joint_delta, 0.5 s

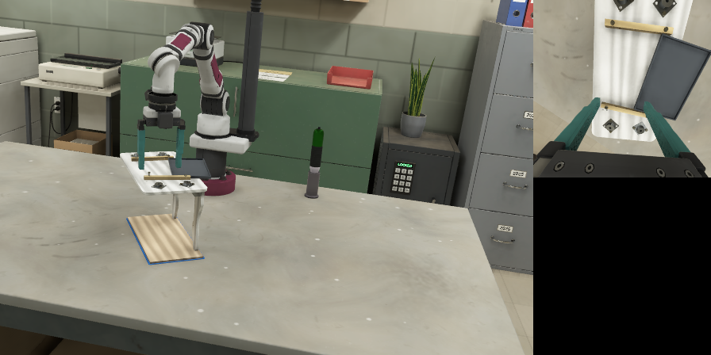R joints 0 38 67 -26 90 -62, 486 2 225, 0 0 -100, -58 82 0, 80. Camera 1778 473 669, -94 -15 -32, -19 98 9

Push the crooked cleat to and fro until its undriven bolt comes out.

R498504526515462517500
